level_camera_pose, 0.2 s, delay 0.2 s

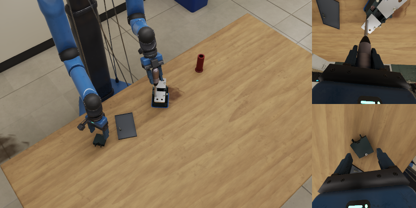R -287 1303 761, -1 99 -11, -87 5 48, 73. L -6 1129 955, 20 88 -43, 91 -1 41, 39. Base. Camera 1359, -1 81 58, 100 1 0
R428826440499599489413505548073 L498782489520588457591499541039 B500500500

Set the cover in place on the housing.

R429829439498599490402500519073 L498783489519588458591499541001
